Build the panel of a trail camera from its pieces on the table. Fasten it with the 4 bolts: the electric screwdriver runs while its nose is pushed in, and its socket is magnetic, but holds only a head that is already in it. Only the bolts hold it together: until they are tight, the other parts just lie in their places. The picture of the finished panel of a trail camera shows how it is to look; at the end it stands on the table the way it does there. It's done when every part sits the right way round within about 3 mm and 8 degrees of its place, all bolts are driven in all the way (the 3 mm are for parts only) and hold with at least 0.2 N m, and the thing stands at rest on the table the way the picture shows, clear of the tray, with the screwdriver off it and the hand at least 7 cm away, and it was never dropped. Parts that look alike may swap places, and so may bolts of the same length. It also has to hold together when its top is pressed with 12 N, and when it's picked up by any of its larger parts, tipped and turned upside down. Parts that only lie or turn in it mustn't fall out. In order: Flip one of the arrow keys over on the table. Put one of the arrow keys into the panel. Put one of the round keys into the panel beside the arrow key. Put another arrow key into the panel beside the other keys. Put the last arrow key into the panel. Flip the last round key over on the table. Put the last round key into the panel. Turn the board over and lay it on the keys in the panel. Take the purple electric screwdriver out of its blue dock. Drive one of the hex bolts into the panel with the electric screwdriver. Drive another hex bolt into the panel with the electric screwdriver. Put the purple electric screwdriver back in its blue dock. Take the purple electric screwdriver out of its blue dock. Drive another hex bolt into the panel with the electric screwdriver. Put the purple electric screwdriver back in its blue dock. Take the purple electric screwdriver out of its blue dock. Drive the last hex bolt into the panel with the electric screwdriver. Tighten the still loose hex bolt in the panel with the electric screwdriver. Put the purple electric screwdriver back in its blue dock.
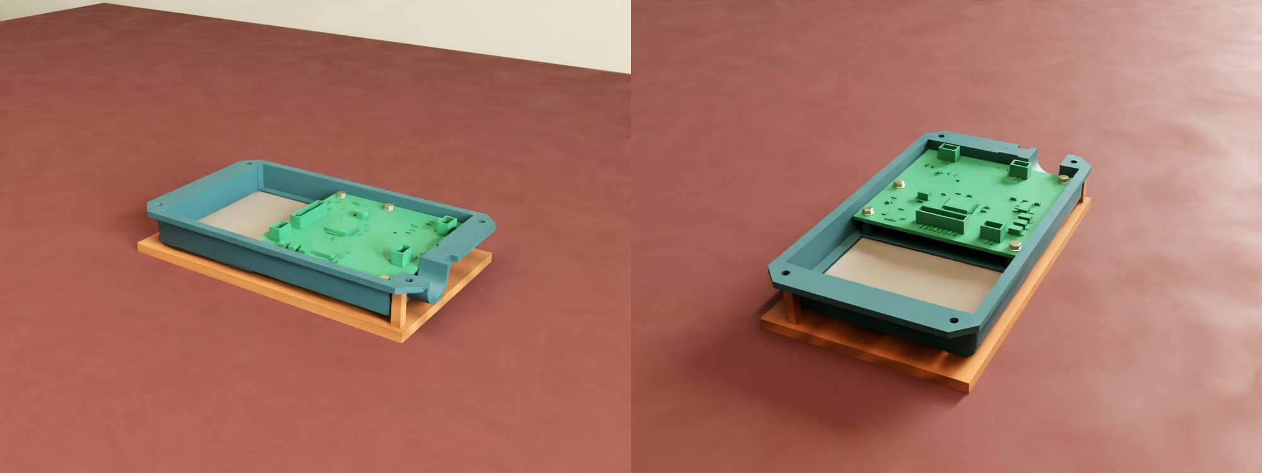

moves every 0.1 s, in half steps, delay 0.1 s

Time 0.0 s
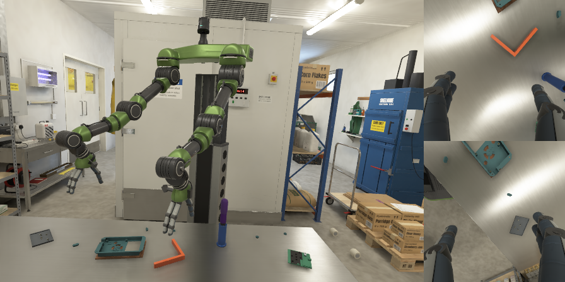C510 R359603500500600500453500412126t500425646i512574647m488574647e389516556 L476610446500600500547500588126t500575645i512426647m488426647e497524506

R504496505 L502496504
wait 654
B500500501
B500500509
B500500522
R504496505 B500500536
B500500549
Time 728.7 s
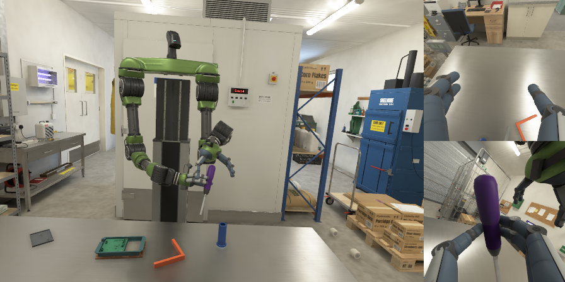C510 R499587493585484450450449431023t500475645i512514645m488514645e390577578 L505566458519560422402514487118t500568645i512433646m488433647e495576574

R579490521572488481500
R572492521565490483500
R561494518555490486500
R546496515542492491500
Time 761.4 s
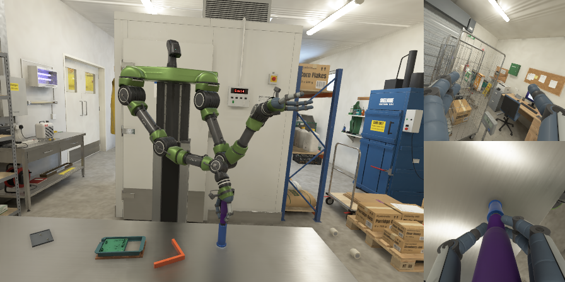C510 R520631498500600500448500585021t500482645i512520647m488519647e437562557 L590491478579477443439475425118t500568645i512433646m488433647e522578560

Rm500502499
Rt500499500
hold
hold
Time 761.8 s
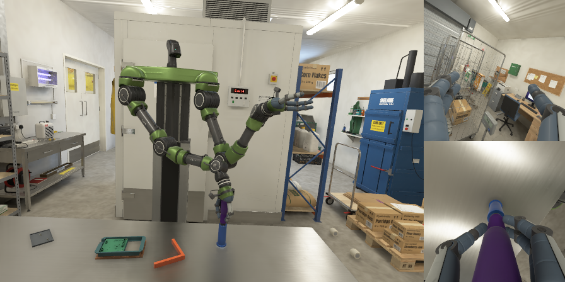C510 R520631498500600500448500585026t500480645i512523647m488522646e437562557 L590491478579477443439475425118t500568645i512433646m488433647e522578560

Rt500495500i500503500m500503500
hold
Rt500495501
Rm500502501
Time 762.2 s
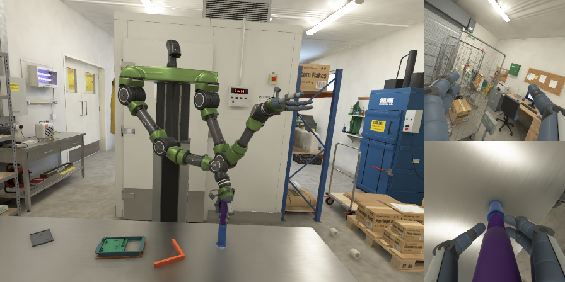C510 R520631498500600500448500585033t500475645i512525647m488524646e437562557 L590491478579477443439475425118t500568645i512433646m488433647e522578560

hold
R496498502m500501500
hold
hold
R497498500
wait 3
Rt500505500i500495500m500496500
Rt500506500m500495500
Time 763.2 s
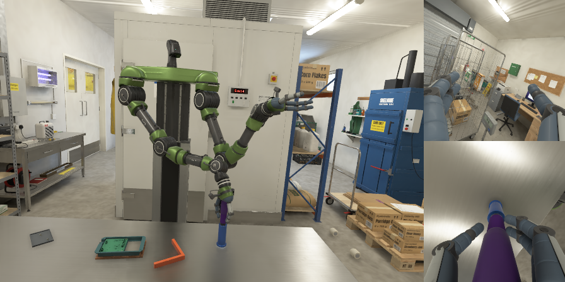C510 R520631498500600500448500585036t500473646i512526647m488526646e437562557 L590491478579477443439475425118t500568645i512433646m488433647e522578560

Rt500506500i500495500
Rt500506500i500495500m500495500
Rt500506500i500494500m500501500
Rt500503500i500500499m500501500
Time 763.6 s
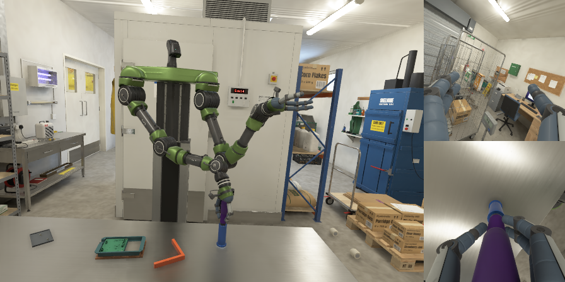C510 R520631498500600500448500585025t500480646i512521647m488522647e437562557 L590491478579477443439475425118t500568645i512433646m488433647e522578560

Rt500512495i500491496m500491497
Rt500522489i500481493m500481494
Rt500530483i500474489m500475490
Rt500528484
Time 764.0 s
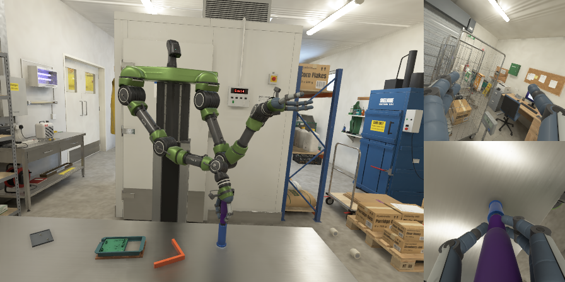C510 R520631498500600500448500585020t500483645i512520646m488521646e437562557 L590491477579477443439475425118t500568645i512433646m488433647e522578560

Rt500528484i500474489
hold
hold
hold
hold
hold
hold
hold
hold
hold
Rt500528485
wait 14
Rm500476490
R498490503
R496482502
R496468502
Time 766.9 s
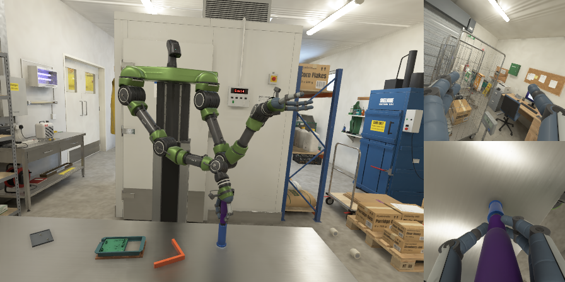C510 R520631498500600500448500585019t500484645i512519646m488520646e437562557 L590491478579477443439475425118t500568645i512433646m488433647e522578560

R497450500
R499434502
R499422502
R499412502
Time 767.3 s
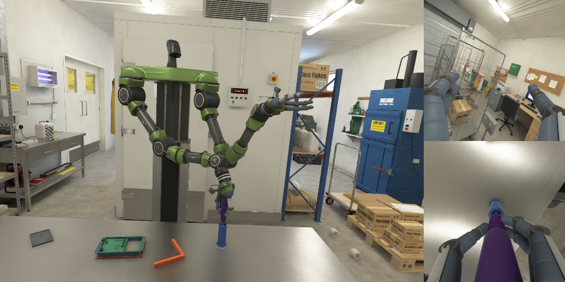C510 R520623497500600500448500585019t500484645i512519646m488520646e436563557 L590491478579477443439475425118t500568645i512433646m488433647e522578560

R500406503
R500406503
R499414502
R498434503
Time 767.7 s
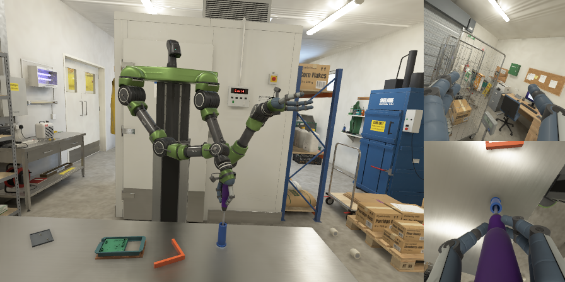C510 R520609498500600500448500585019t500484645i512519646m488520646e437563557 L590491478579477443439475425118t500568645i512433646m488433647e522578560

R496454502
R498474503
hold
hold
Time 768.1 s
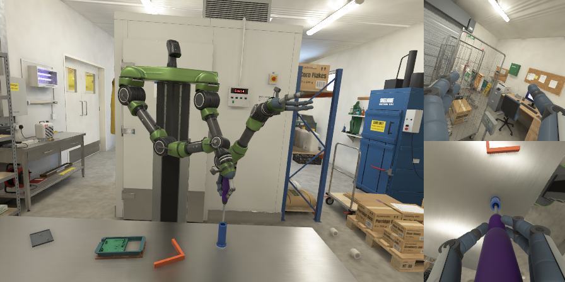C510 R520602498500600500447500585019t500484645i512519646m488520646e437562557 L590491478579477443439475425118t500568645i512433646m488433647e522578560

hold
hold
hold
hold
hold
hold
Rt500527485
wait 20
Rt500527486
hold
hold
hold
hold
hold
hold
hold
hold
hold
hold
hold
hold
hold
hold
hold
R492496501
R482498501500502500500
R464502501500506500500
